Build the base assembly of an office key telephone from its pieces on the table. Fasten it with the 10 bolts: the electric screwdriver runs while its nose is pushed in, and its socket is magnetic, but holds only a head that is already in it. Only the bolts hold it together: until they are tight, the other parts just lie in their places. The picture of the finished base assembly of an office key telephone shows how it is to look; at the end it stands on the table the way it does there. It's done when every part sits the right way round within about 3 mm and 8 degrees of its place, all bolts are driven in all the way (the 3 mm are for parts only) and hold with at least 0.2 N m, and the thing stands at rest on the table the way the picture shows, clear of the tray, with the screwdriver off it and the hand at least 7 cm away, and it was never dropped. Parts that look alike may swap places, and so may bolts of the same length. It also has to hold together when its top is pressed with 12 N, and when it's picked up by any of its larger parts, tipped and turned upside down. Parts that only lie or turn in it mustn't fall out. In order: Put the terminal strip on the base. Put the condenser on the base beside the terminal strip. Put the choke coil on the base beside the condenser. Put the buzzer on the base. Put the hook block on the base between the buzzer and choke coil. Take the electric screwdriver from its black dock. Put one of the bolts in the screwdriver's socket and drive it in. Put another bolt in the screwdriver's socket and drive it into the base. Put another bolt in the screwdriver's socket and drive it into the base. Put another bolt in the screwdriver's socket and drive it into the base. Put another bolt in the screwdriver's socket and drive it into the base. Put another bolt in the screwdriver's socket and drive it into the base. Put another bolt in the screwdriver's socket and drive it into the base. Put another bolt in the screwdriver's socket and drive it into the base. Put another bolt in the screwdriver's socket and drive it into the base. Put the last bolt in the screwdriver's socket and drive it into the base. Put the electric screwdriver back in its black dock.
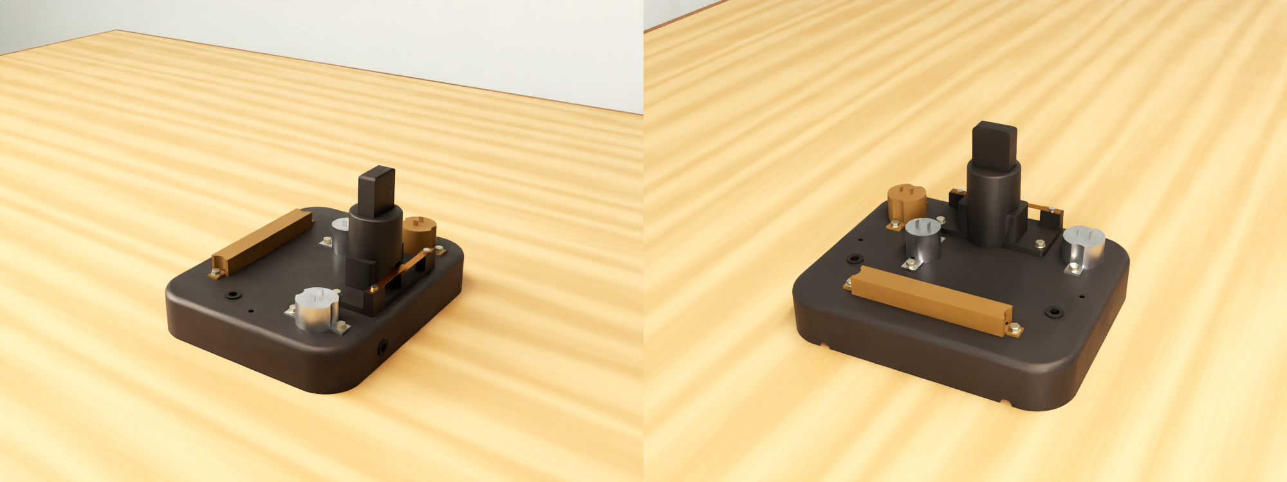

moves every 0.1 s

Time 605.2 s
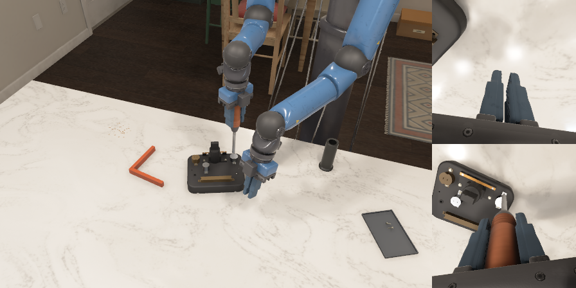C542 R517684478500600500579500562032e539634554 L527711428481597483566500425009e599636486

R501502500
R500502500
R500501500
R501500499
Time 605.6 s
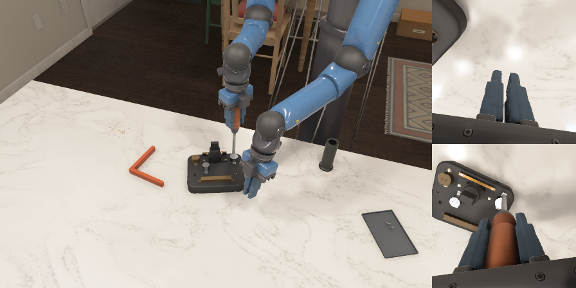C542 R517685478500600500579500562032e539634554 L527711428481597483566500425009e599636486

R501499500
R500499501
R499499502
R499499502
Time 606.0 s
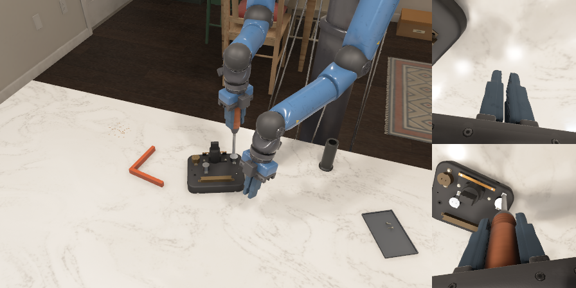C542 R517686478500600500579500562032e539635555 L527711428481597483566500425009e599636486

R499499500
R499499499
R500498498
R502499498
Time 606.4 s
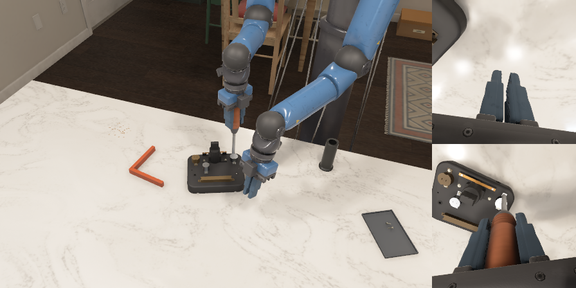C542 R517686478500600500579500562032e539634554 L527711428481597483566500425009e599636486

hold
hold
R500499501
hold
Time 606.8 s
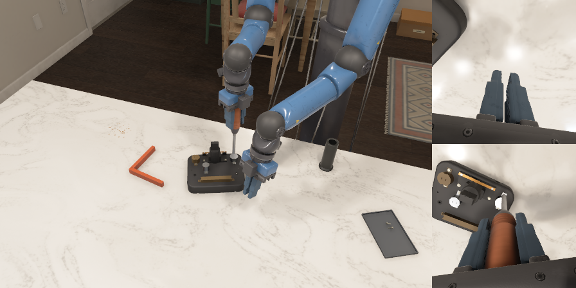C542 R517686478500600501579500562032e539634554 L527711428481597483566500425009e599636486

hold
R500499500
hold
hold
R500499500499500500500
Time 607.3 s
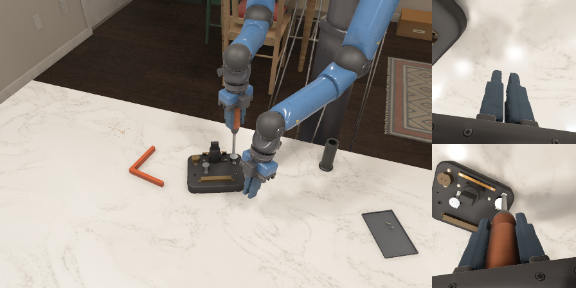C542 R517686478500600500579500562032e539634554 L527711428481597483566500425009e599636486

hold
hold
L501500501500500500491
R501501500 L499500503502497502500
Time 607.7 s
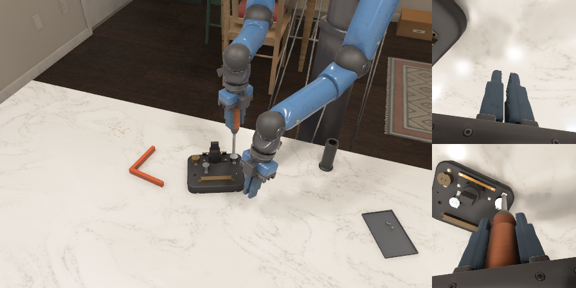C542 R517686478500600500579500562032e539635555 L527711429481597483566500425009e600636486

R501503501 L497500505504493505500
R501504501 L495500511507487511500
R501504500 L493501518511480516500
R501504500 L492502523516475519500
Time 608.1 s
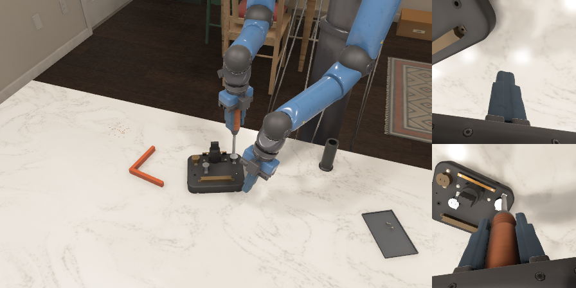C542 R517687478499600500579501562032e539635555 L524711435466594490580523445000e603637489

R500504500 L491502525520473520500
R500505500 L490502526523473521500
L489501526526473520500
L489500526528474519500
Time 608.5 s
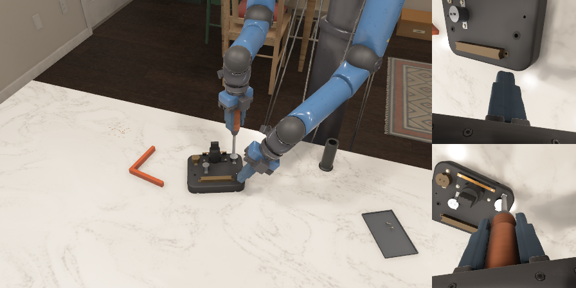C542 R517688478499600500579500562032e539635555 L520712445445583501583555488000e610638494

L489498525529476518500
R500504500 L490498525531479517500
L491498525532481516500
L493500521528484513500
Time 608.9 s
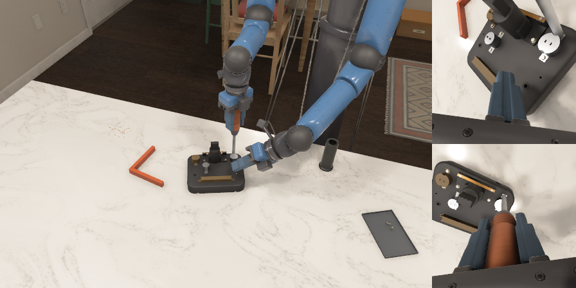C542 R517688478499600500579500562032e539635555 L516711457422560514559565548000e614639497

L495503516523488510500
L497506510516493506500
L498509505508497503500
L499510501
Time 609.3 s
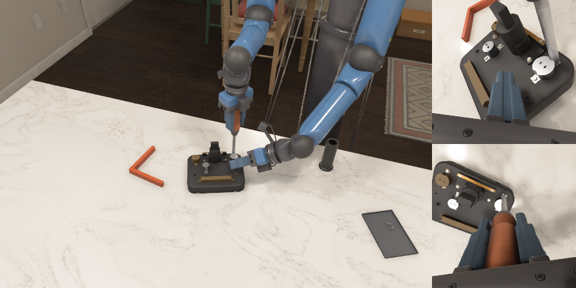C542 R517688478499600500579500562032e539635555 L514715461416551517548558566000e612639496

L500510500
R501503500 L499508499500500500500
L499506500
R501504500 L500504500
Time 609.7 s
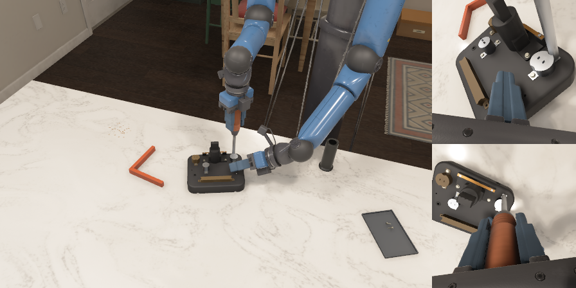C542 R517688478499600500579501562032e539635555 L514717461415550517548558566000e610638494

hold
R500504500
R500504500
hold
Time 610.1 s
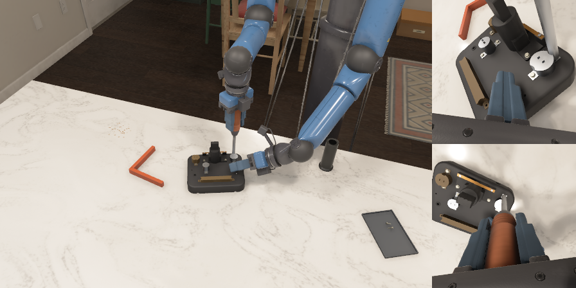C542 R517688478499600500579501562032e539635555 L514717461415550517548558566000e610638493

R500504500
hold
hold
hold
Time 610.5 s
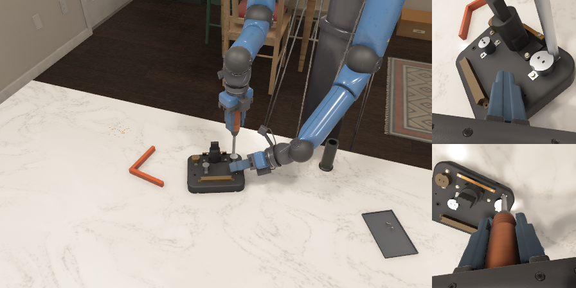C542 R517688478499600500579501562032e539635555 L514717461415550517548558566000e610638493

hold
hold
hold
hold
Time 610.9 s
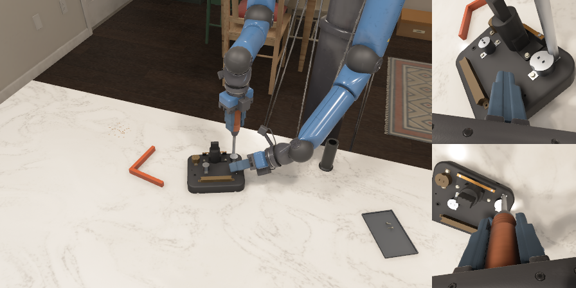C542 R517688478499600500579501562032e539635555 L514717461415550517548558566000e610638493

hold
hold
hold
hold
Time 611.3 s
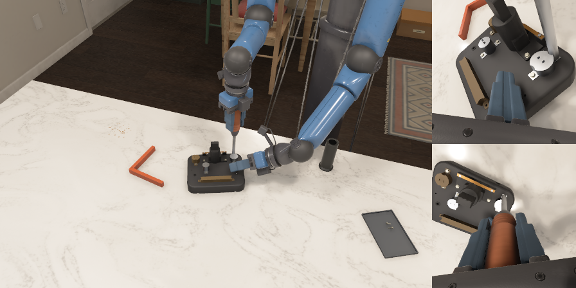C542 R517688478499600500579501562032e539635555 L514717461415550517548558566000e610638493

hold
hold
hold
hold
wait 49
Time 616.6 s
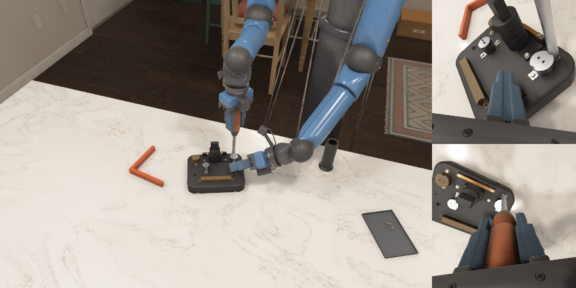C542 R517688478499600500579501562032e539635555 L514717461415550517548558566000e610638493

hold
hold
hold
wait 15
R500501500
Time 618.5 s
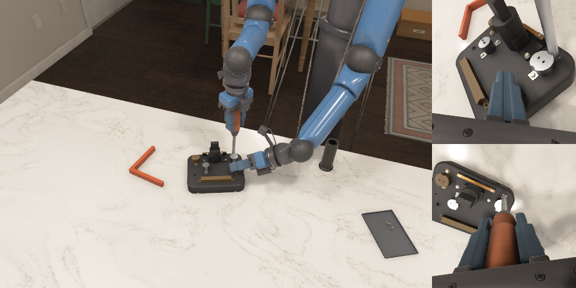C542 R517688478499600500579501562032e539635555 L514717461415550517548558566000e610638493

R500498500
R500496500
R500493500
R500489500
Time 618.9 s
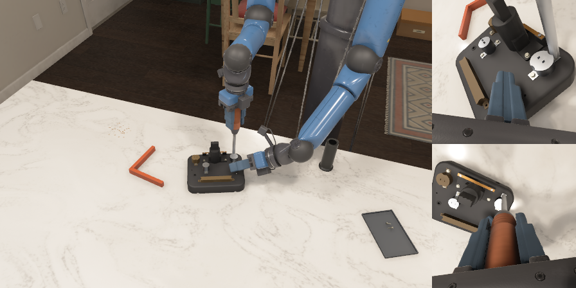C542 R517686478500600499579501562032e539635555 L514717461415550518548558566000e610638494

R500489500 L500502500
R499492499 L501499501
R499494498 L502496500
R499492499 L506491498500499497500
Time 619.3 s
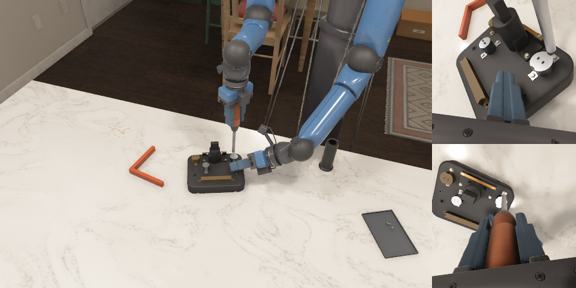C542 R517683478500600500579500562032e539635555 L515716461416551517549557566000e611639494

R500491501 L513488495500499495514
R501491501 L524491491499498491512
R501494501 L535496486499497487500
L543501481499496483500
